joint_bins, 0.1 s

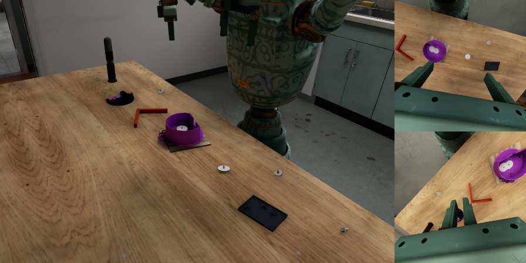R joints 126 42 -101 117 -101 112 -116, 393 -172 323, -9 -4 -100, 47 88 -8, 13. L joints 147 46 -111 113 163 -113 98, 398 208 407, 0 0 -100, 0 100 0, 110. Torso joints 299. Base. Camera 1037 912 649, -50 -70 -52, -82 57 2

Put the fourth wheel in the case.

122 135 122 130 122 126 144 30 128 128 128 128 128 128 128 255 128 128 128 128
